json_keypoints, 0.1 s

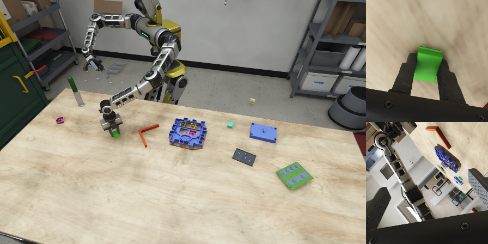R 444 -34 215, -2 95 -30, -49 -27 -83, 110. L 566 323 19, 1 1 -100, -100 8 -1, 30. Base. Camera 769 1258 983, -43 -56 -71, -79 61 0
{"right": {"points": [447.1, -148.7, 251.0, 476.1, -16.6, 269.2, 412.5, -51.8, 161.4]}, "left": {"points": [564.4, 321.7, 139.2, 541.0, 324.8, 18.9, 590.4, 321.1, 19.4]}, "base": [0.0, 0.0, 0.000]}

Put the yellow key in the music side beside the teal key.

{"right": {"points": [446.9, -147.3, 250.0, 466.1, -20.6, 251.6, 422.1, -45.0, 176.9]}, "left": {"points": [564.3, 321.8, 140.2, 555.2, 323.7, 20.1, 576.1, 322.2, 20.3]}}
